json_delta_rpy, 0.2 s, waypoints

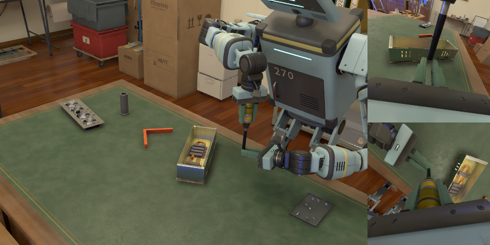R 500 53 250, 0 0 -100, 89 -45 0, 33. L 497 62 115, 17 -97 -18, -98 -17 0, 12. Base. Camera 1550 775 918, -62 -62 -48, -71 70 2

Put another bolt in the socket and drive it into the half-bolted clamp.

{"right": {"position": {"x": 0.1, "y": -0.1, "z": 3.8}, "rotation": {"roll": -0.1, "pitch": 0.1, "yaw": -0.5}, "grip": 0.00}, "left": {"position": {"x": -0.2, "y": 0.0, "z": 0.3}, "rotation": {"roll": -0.1, "pitch": -0.1, "yaw": -0.1}}, "base": {"forward": 0.0, "left": 0.2, "turn_left": 0.0}}
